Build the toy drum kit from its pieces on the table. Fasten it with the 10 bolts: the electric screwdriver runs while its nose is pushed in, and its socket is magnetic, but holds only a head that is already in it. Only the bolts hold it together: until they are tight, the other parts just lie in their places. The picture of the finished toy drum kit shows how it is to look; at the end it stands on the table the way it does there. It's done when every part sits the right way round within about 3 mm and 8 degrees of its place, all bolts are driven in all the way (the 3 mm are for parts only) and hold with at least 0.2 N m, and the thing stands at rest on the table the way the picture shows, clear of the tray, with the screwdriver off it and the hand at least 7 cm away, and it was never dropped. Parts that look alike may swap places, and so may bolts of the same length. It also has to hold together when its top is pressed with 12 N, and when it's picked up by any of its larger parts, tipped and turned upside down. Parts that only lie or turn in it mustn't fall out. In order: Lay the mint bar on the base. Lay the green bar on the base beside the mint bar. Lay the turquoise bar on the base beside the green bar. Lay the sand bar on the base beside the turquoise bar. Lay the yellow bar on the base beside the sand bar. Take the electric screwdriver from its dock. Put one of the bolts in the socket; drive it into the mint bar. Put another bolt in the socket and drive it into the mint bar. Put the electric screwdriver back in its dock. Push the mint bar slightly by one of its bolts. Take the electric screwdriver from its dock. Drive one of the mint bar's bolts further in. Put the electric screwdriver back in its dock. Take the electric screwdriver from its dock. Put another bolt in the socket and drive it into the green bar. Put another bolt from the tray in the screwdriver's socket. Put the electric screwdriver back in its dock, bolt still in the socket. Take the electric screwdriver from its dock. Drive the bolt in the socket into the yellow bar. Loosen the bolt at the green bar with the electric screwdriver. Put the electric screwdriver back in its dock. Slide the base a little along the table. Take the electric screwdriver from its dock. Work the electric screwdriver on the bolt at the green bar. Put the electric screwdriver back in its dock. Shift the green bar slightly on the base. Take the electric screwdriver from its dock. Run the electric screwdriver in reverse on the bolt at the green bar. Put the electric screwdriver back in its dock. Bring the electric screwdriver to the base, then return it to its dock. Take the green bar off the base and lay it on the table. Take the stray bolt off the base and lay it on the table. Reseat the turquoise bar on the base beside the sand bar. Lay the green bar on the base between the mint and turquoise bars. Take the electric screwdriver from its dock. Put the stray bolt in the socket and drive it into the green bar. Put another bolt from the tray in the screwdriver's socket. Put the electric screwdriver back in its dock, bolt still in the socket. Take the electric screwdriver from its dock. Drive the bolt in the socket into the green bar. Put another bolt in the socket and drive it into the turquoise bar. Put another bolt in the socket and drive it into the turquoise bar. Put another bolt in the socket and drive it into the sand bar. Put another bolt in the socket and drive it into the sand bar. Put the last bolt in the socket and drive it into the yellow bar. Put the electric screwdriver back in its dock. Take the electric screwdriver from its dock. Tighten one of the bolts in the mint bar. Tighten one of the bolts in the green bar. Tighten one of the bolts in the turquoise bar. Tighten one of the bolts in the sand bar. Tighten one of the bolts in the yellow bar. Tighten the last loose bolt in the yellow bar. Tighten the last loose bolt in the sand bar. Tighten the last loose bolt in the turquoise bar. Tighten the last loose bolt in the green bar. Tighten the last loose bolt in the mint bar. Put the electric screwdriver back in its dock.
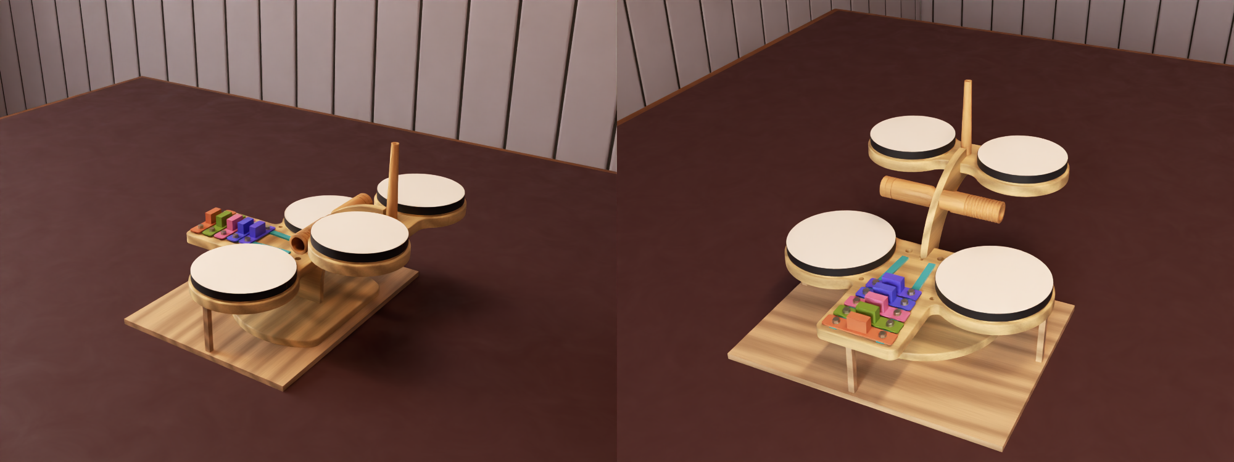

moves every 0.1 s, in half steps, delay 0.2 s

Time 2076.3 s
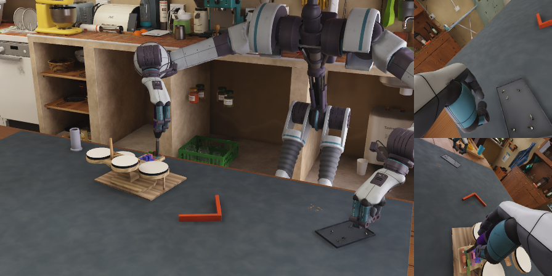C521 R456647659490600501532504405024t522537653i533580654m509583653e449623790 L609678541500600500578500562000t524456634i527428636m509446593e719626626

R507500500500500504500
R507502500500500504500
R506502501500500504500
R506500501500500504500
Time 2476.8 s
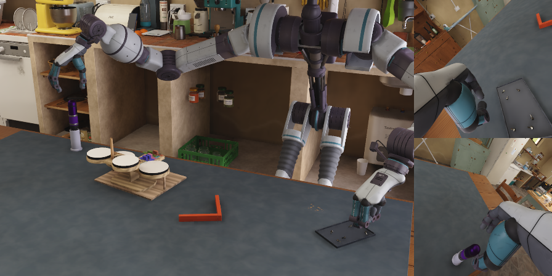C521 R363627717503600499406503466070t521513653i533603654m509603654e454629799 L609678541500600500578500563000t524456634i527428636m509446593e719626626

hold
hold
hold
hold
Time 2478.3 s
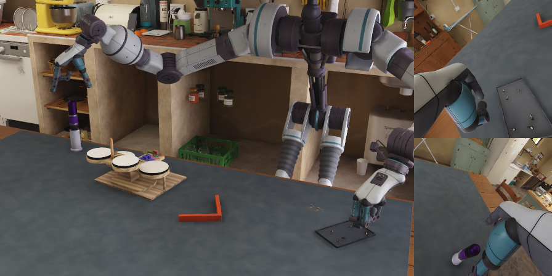C521 R363628717503600499406503466082t521487652i522625654m508554597e454629799 L609678541500600500578500563000t524456634i527428636m509446593e719626626

hold
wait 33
R502500499t500507501i499499500
R508500495500498500500t500510501i499495500
R517500489500492500500t500512501i499493500
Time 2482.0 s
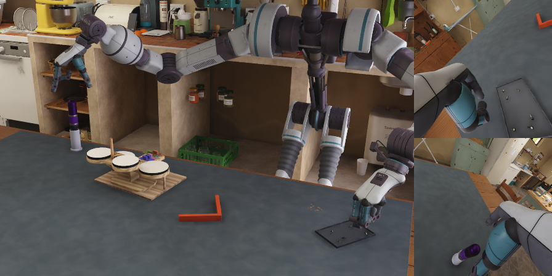C521 R363628717503600499406503466080t521488652i522623655m508554593e454629799 L609678541500600500578500562000t524456634i527428636m509446593e719626626

R537498477500482500500t500511501i500493499
R558498464500472500500t500510500
R573500455500464500500t500511500i500495499
R580502448500460500500t500511500i500493500
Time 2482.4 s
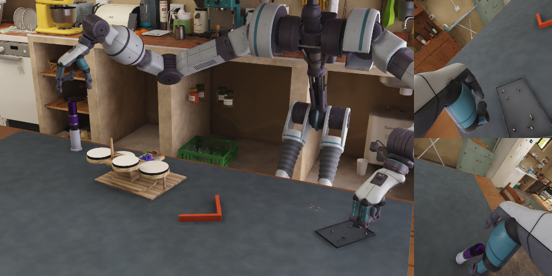C521 R371627713503600500411502455060t521503653i521612655m508554593e456631799 L609678541500600500578500562000t524456634i527428636m509446593e719626626

R587502443500458500500t500511500i500491500
R592502440500456500500t500510500i500490500
R591502441499456498500t500510500i500489500
R584502446499456498500t500509500i500489500
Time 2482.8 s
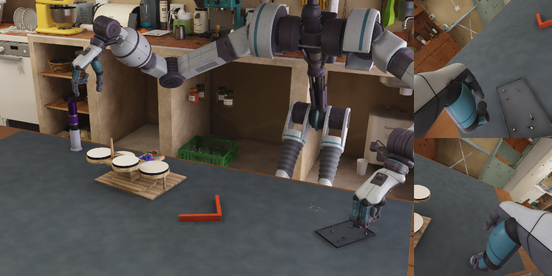C521 R388628701501600501428502431041t521516653i521602655m508554593e457635799 L609678541500600500578500563000t524456634i527428636m509446593e719626626

R583504444499456498500t500509500i501489500
R587504439499454498500t500509500i501489500e498510478
R587504439499456498500t500509500i501494500
R586504444499456498500t500503500i500494500
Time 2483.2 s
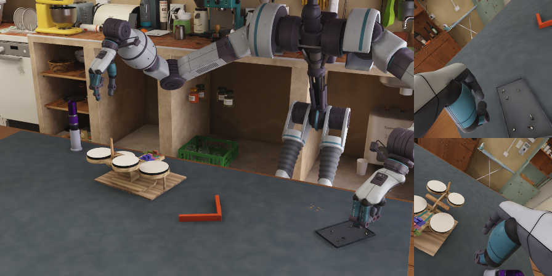C521 R406628689500600502453502412023t521528653i522588655m508554593e457637796 L609678541500600500578500562000t524456634i527428636m509446593e719626626

R585506447499456498500t500503500i500496500
R582508447498456497500t501504499i501493499
R580510448496456498500t501513497i502487497m500500497
R575514451497458499500t500501500i500501500m500501500e498512466
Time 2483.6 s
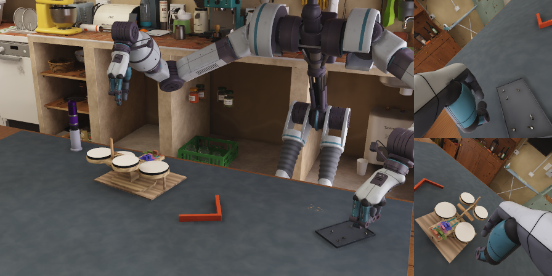C521 R424629678500600502483502402014t521533653i523582655m508554593e456637792 L609678541500600500578500563000t524456634i527428636m509446593e719626626

R570532457499460498500i499505501m500500501
R562550464499462498500
R548570470499464498500
R535578473499468498500
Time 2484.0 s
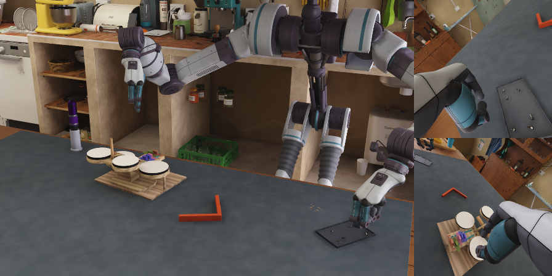C521 R439636669499600501512501401012t521535653i523582655m508554593e456640786 L609678540500600500578500563000t524456634i527428636m509446593e719626626

R527580479499474498500
R523574484499478498500e524538492
R517554489499484498500
R510530494499490498500
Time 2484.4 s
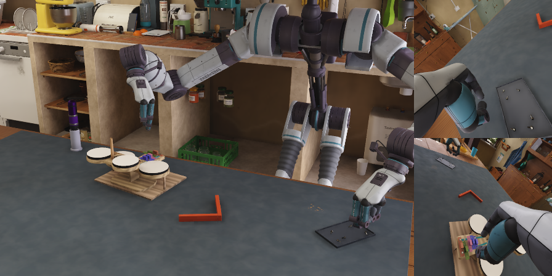C521 R445652664500600501532501405013t521535653i523582655m508554593e460647784 L609678541500600500578500562000t524456634i527428636m509446593e719626626

R503512498
R502504499500498500500
hold
hold
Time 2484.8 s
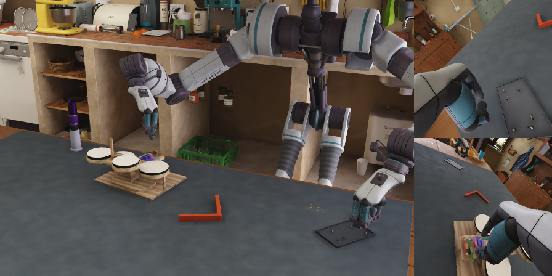C521 R446656664500600500536500407013t521535653i523582655m508554593e462649783 L609678541500600500578500562000t524456634i527428636m509446593e719626626

hold
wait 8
Re493488511
Re479462527
Re471442537
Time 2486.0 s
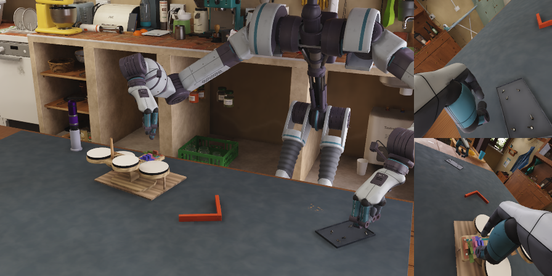C521 R447656663500600500536500407013t521535653i523582655m508554593e461648784 L609678541500600500578500563000t524456634i527428636m509446593e719626626

Re469434538
Re471432537
Re473432533
Re476432529
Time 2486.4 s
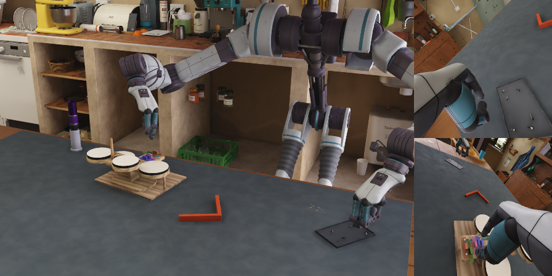C521 R446656663500600501536501407013t521535653i523582655m508554593e455635791 L609678541500600500578500562000t524456634i527428636m509446593e719626626

Re478432525
Re480432522
Re481432519
Re483436515
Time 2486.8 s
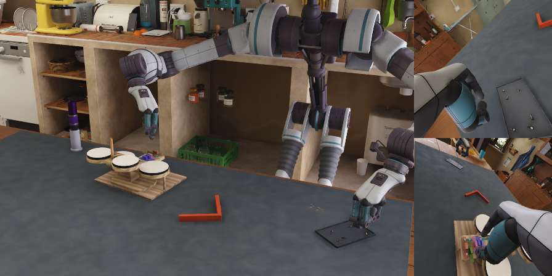C521 R447656663500600501536501407013t521535653i523582655m508554593e450620795 L609678541500600500578500563000t524456634i527428636m509446593e719626626

Re487440513
Re487444510
Re491450508
Re493456507
